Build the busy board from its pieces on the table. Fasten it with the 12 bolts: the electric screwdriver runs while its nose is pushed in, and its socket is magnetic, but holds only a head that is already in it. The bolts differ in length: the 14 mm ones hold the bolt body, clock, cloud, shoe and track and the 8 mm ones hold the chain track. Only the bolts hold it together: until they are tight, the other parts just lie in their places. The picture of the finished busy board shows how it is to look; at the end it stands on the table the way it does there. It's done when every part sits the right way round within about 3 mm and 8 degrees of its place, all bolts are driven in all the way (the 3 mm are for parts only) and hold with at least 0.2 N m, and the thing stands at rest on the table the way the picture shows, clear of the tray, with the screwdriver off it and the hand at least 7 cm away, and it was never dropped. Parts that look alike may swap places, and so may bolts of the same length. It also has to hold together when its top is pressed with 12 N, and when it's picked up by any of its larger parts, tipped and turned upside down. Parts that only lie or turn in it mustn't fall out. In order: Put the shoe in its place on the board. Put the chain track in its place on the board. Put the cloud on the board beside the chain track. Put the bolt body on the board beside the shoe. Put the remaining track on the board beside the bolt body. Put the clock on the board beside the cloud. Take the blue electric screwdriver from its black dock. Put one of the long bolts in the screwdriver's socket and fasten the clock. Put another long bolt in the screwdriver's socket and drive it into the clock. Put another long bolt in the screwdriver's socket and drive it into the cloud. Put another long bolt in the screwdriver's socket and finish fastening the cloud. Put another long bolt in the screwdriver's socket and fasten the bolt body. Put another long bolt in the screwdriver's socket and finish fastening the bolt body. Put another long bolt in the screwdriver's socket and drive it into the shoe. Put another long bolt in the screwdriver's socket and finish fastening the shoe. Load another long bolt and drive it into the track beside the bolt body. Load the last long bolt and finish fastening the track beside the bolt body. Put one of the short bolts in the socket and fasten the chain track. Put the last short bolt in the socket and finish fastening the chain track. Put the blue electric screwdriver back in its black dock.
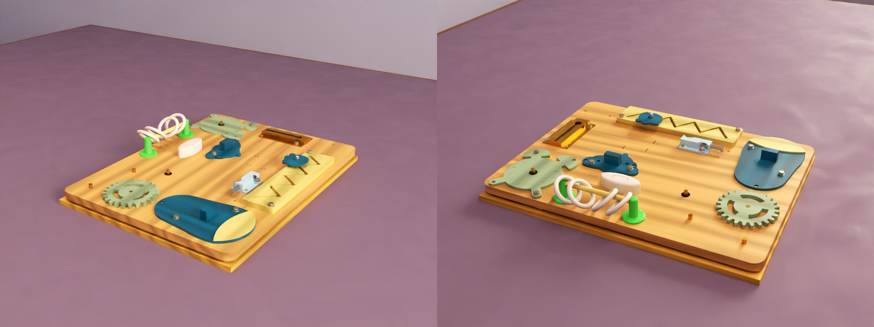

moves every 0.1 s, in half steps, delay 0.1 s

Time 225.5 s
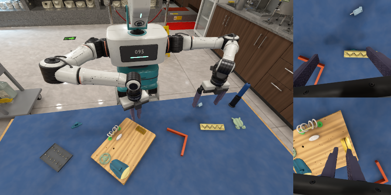C547 R480659355501600499593499537022e405580357 L586653378500600500599500515128e621588445

R399516490501542503500
R401514488502542501500
R401512488500542500500e413506546
R399512490499542502500
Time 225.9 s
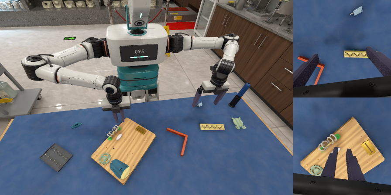C547 R458663353501600499600499505022e385583366 L586653378500600500599500515128e621589445

R401512491501542503500
R401514491502540501500
R400514493502542501500
R400514497499542502500
